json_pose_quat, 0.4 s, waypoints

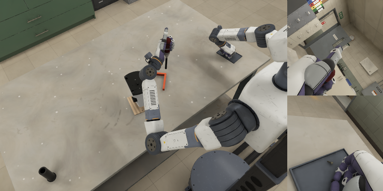R 548 -473 -3, 5 -9 -99, -79 -62 2, 0, tips 18 39 104, 19 55 106, 6 43 70, -10 40 62, -21 40 56. L 534 22 421, -34 -93 16, -94 33 -11, 0, tips 68 -94 79, 22 -40 78, 5 -38 75, -11 -36 71, -29 -46 74. Base. Camera -69 624 1165, 49 -31 -81, -59 -80 -6
{"right": {"position": [0.548, -0.473, -0.003], "rotation": [0.030, 0.898, -0.437, 0.044], "gripper": 0.000, "thumb": [0.018, 0.039, 0.104], "index": [0.019, 0.055, 0.106], "middle": [0.006, 0.043, 0.070], "ring": [-0.010, 0.040, 0.062], "little": [-0.021, 0.040, 0.056]}, "left": {"position": [0.534, 0.022, 0.421], "rotation": [0.601, 0.341, -0.552, 0.468], "gripper": 0.000, "thumb": [0.068, -0.094, 0.079], "index": [0.022, -0.040, 0.078], "middle": [0.005, -0.038, 0.075], "ring": [-0.011, -0.036, 0.071], "little": [-0.029, -0.046, 0.074]}, "base": [0.000, 0.000, 0.000]}

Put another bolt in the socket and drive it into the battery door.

{"right": {"position": [0.548, -0.473, -0.004], "thumb": [0.018, 0.041, 0.104], "index": [0.019, 0.053, 0.106], "middle": [0.006, 0.043, 0.066], "ring": [-0.010, 0.040, 0.058], "little": [-0.021, 0.041, 0.053]}, "left": {"position": [0.534, 0.022, 0.422], "rotation": [0.599, 0.341, -0.553, 0.467], "thumb": [0.064, -0.096, 0.080], "index": [0.022, -0.040, 0.075], "middle": [0.005, -0.039, 0.069], "ring": [-0.011, -0.036, 0.067], "little": [-0.029, -0.046, 0.073]}}
